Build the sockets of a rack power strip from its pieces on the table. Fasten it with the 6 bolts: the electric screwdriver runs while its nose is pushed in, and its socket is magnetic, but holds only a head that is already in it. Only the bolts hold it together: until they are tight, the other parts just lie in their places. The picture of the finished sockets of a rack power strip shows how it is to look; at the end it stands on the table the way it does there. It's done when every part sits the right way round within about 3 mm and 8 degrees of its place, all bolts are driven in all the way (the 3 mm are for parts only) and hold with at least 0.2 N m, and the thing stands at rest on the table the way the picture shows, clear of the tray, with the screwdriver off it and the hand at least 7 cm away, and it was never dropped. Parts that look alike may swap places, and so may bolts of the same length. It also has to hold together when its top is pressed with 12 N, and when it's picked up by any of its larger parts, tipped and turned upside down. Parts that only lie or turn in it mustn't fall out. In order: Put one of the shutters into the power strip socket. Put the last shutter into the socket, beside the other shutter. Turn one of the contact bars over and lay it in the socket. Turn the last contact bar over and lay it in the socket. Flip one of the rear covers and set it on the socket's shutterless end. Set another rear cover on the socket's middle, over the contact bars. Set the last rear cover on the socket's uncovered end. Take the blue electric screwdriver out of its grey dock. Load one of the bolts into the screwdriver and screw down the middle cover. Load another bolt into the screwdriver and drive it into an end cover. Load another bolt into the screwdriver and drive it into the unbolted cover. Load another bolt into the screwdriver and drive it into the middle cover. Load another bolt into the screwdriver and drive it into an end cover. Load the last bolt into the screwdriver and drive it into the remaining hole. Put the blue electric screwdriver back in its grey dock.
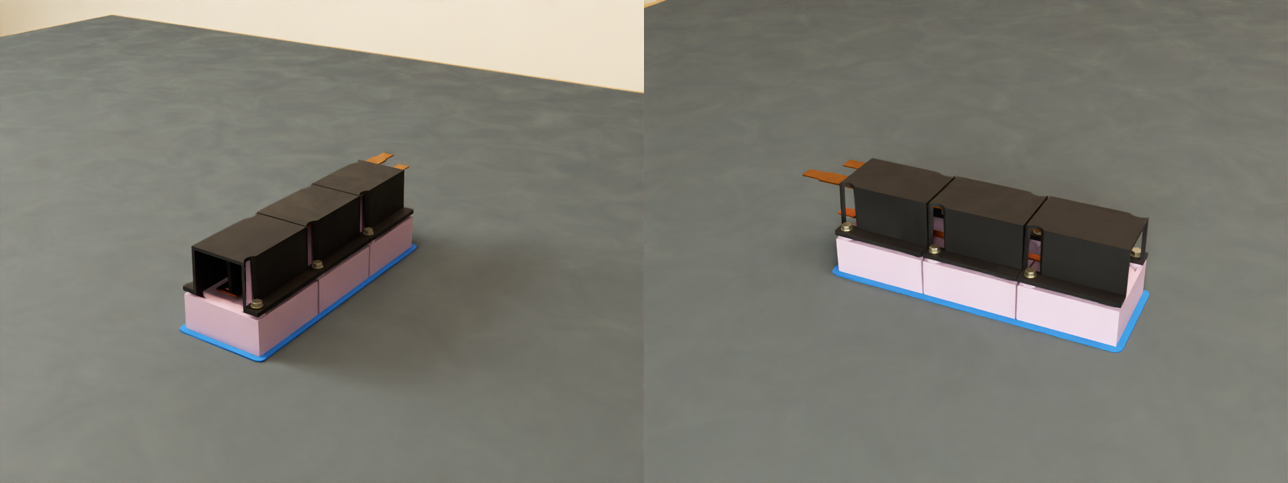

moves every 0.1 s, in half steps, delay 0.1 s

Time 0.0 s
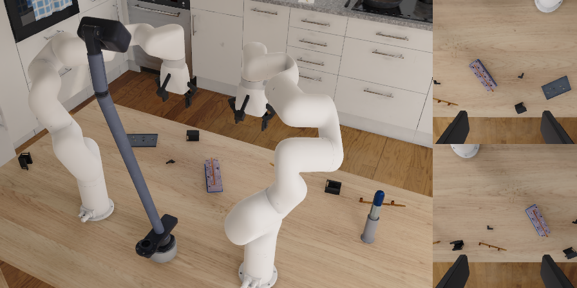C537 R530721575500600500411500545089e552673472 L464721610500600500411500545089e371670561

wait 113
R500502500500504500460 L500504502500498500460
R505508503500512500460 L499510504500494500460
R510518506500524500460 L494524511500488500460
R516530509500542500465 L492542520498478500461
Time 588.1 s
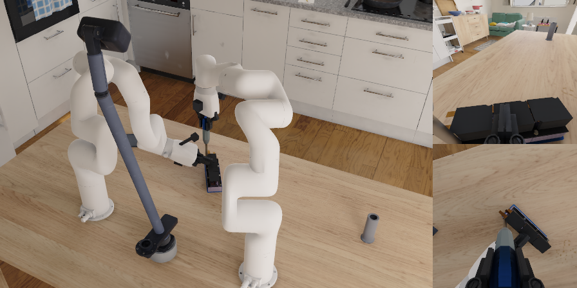C537 R489758629499600500575501434029e530682531 L492791613593537497496500400000e404674585

hold
hold
hold
hold
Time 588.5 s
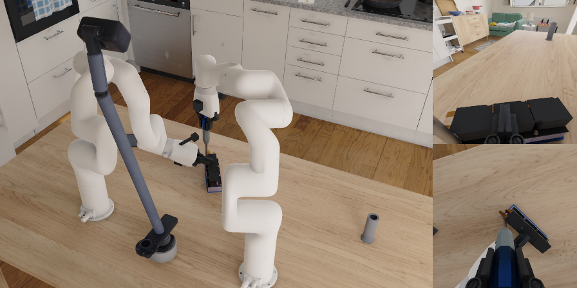C537 R489758629499600500575501434029e530682531 L492791613593537497496500400000e404674585

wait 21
R502510498
R502506500
R502498500
R500488500500500500500
R498476500
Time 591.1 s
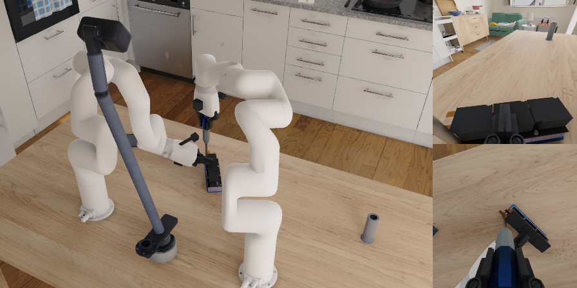C537 R490757630499600500575501434029e530682531 L492791613593537497496500400000e404674585

R497454503
R496426501
R501420496500502498500 L498506498498500502503
R513424485500510500500
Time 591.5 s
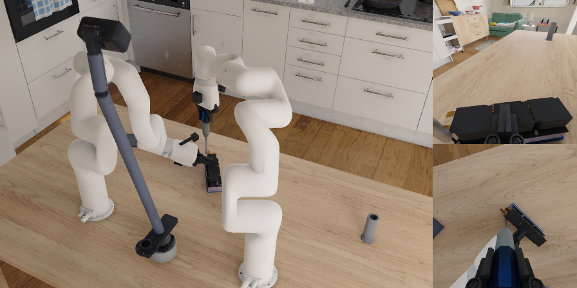C537 R490745629500600500574500433029e529681530 L492791613593537497496500400000e404674585

R529438475500522500500 L498502498
R557462463500536500500 L498494498
R575482451498546500500 L492482500
R588492444498552500500 L472462504
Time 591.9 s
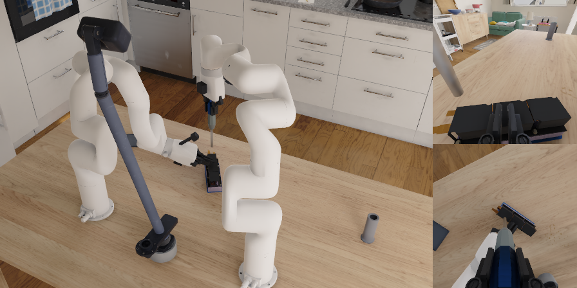C537 R500737622500600500557500418029e531675520 L492790613593538496496499400008e403673583

R587492440500552500500 L449450509
R585492438500552498500 L437442520
R585492438500552498500 L442442533
R583492439498552500500 L448446554
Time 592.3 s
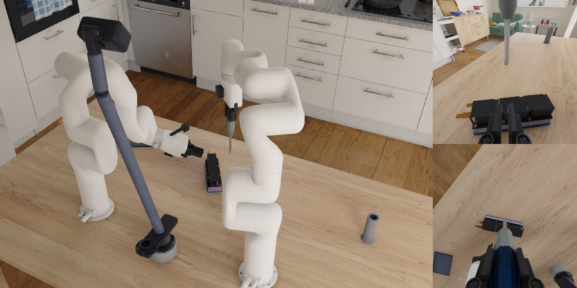C537 R518735609500600500522500402029e533670503 L481778617593538497497500400008e393669568

R587494438500552500500 L451450568
R585494438500552500500 L453450576
R585490438500550500500 L451454576
R587488438498552500500 L453450576
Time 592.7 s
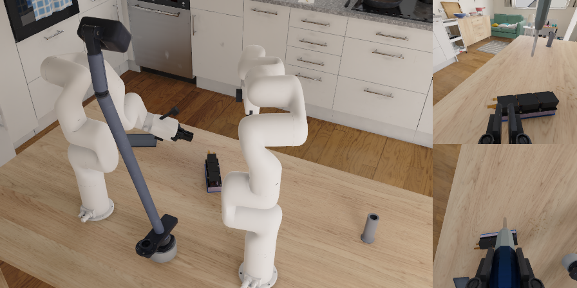C537 R536734596500600501484501401029e531669489 L470768632593538497497500400008e389668565

R582488443498552500500 L462456568
R582490443500552498500 L466464567
R588490442500552498500 L468480560
R590490443500552500500 L478512540
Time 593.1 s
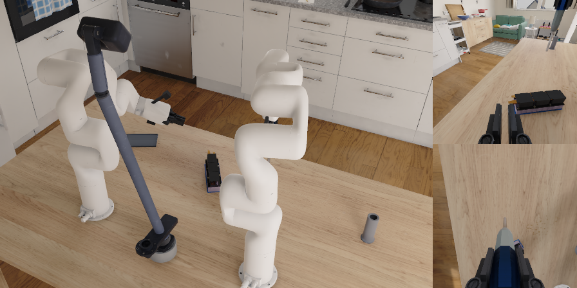C537 R554732584500600500448500415029e529669480 L462760645593538497497500400008e389669568

R587488450500550500500e498504480 L489538517
R587490450500550500500 L498542502
R586494444498552500500 L500530502
R582496445498552500500 L500516498
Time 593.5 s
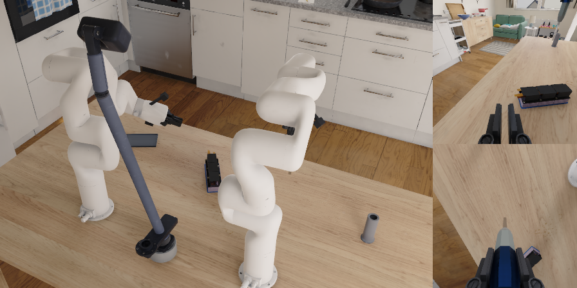C537 R572731573499600500420500439029e528670476 L461768648593537496496499400008e390670576

R584494445500552498500
R582494443500552500500 L500500500
R579490442500552500500
R580488437500552500500
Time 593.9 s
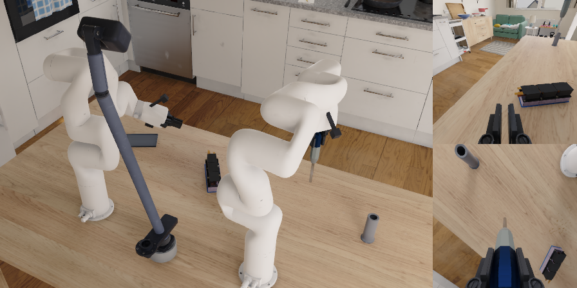C537 R589730561499600500403500474029e526670475 L461768648593538497497499400008e390670576

R582486437500552498500
R584490436500552498500
R583494441500550500500
R585494440500552500500
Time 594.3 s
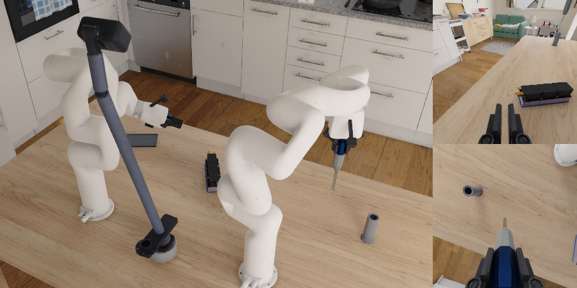C537 R607728548500600500401500512029e526670477 L461768648593538497497499400008e390670576

R585490440500552500500
R587492440500552498500
R585494440500550498500
R580498444500546500500
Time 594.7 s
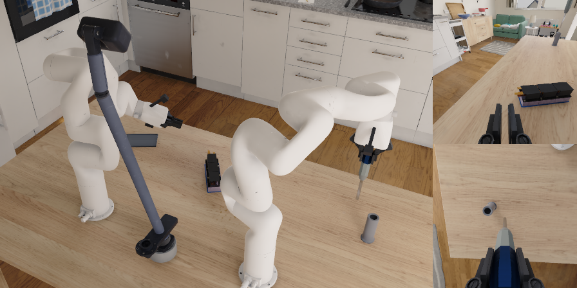C537 R625727536501600500412500548029e532669483 L461768647593538497497499400008e390670576

R566506449500540500500
R540522467500524500500
R512532489500508498500
R502524500
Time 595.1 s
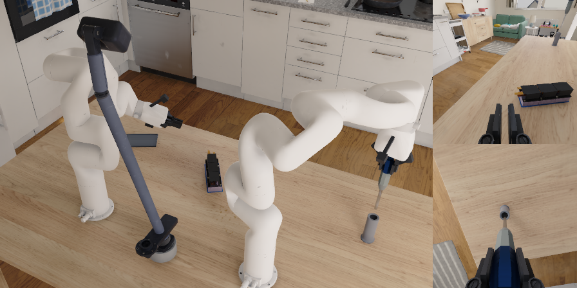C537 R634731528500600500423500564029e536669486 L461768647593538497497499400008e390670576

R500506500
hold
hold
hold
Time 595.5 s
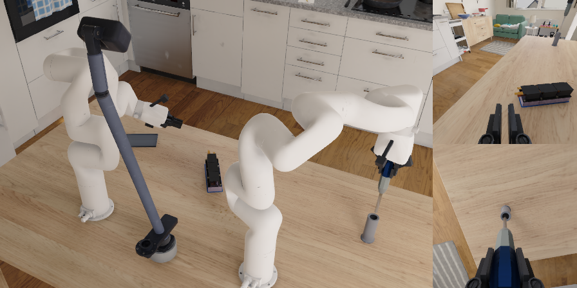C537 R634732528501600500423501564029e536669486 L461768647593538497497499400008e390670576

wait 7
R500502500
R500510500
R498526502
R497548503
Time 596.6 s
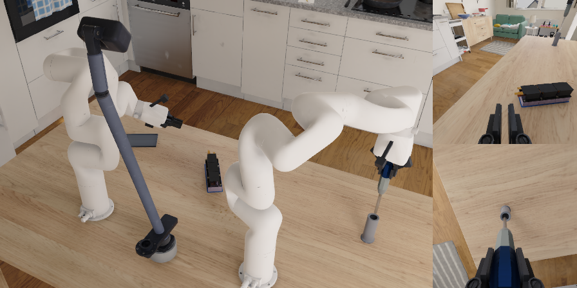C537 R634734528501600500423501564029e536669486 L461768647593538497497499400008e390670576

R496564501
R496574499
R498574498
R498572498
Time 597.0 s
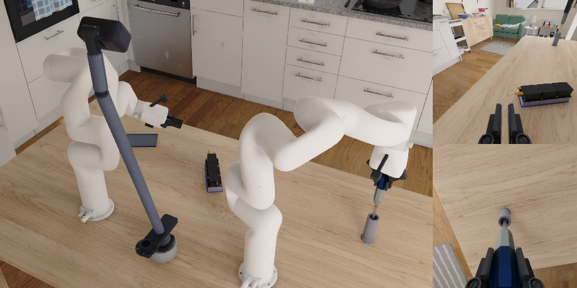C537 R633749528500600500423500564029e536669486 L461768648593538497497499400008e390670576

R500564500
R502554500
R504540501
R502526500
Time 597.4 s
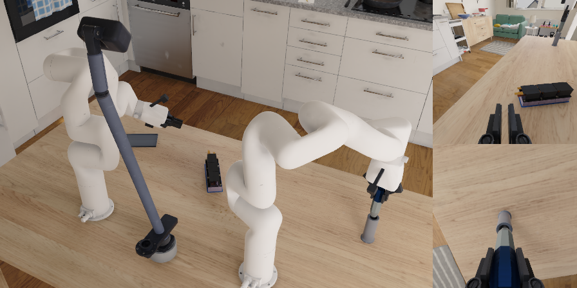C537 R634761528500600500423500564029e539669488 L461768647593538497497499400008e390670576

R500512500
R500506500
R500504500
hold
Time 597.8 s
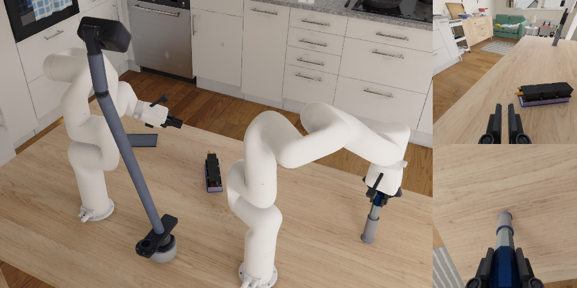C537 R634763528501600500423501564029e540669489 L461768647593538497497499400008e390670576

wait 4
R500502500502500502519
hold
R498502502500500500500
R498502502
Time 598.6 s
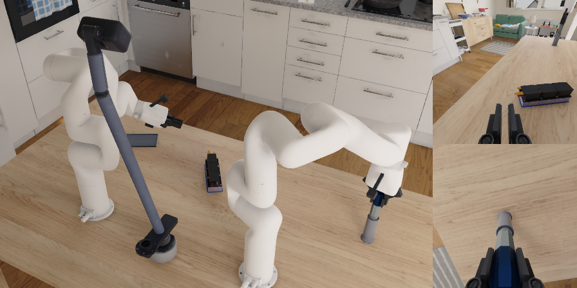C537 R634764528500600500423500564034e540669489 L461768648593538497497499400008e390670576

hold
hold
hold
R500494500
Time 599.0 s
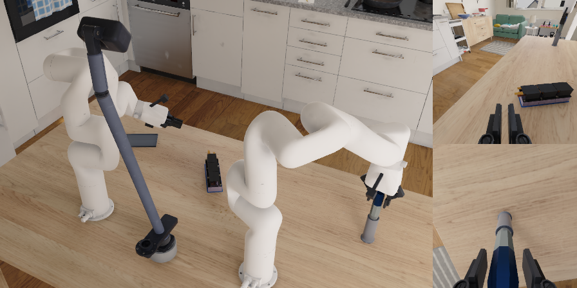C537 R634764528501600500423500564048e540669489 L461768647593538497497499400008e390670576

R500484500
R500470500
R498458500
R500444498
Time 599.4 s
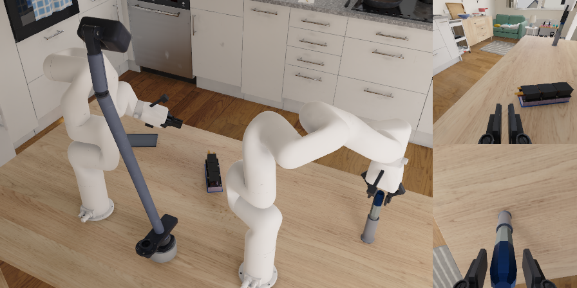C537 R633758528501600500423500564048e538669488 L461768647593538497497499400008e390670576

R499436496
R500442498
R500458500
R502474502
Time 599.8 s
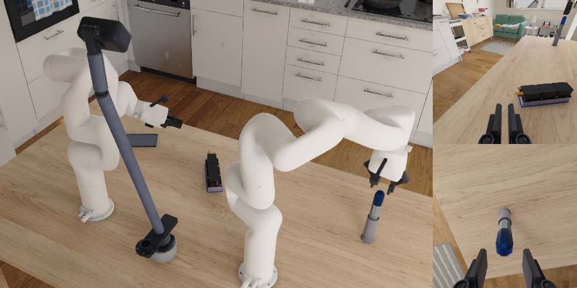C537 R633747528501600500423500564048e536669486 L461768647593538497497499400008e390670576

R504482501
hold
hold
hold
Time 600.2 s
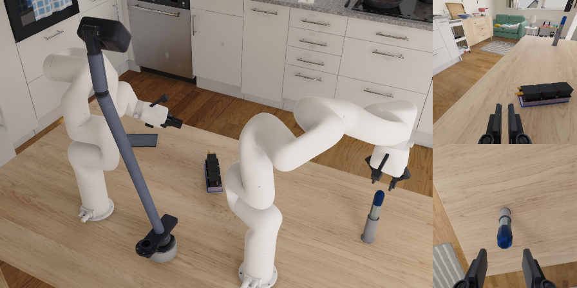C537 R634744528501600500423500564048e536669486 L461768647593538497497499400008e390670576

hold
hold
hold
hold
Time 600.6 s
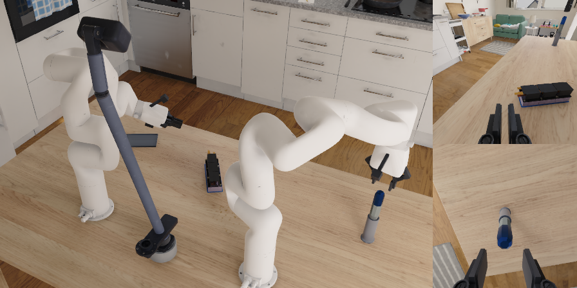C537 R634745528501600500423500564048e536669486 L461768647593538497497499400008e390670576

hold
hold
hold
hold
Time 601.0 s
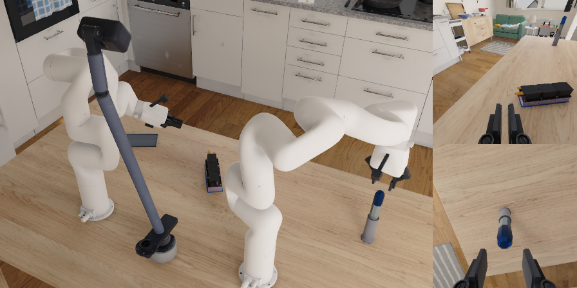C537 R634745528501600500423500564048e536669486 L461768647593538497497499400008e390670576

done
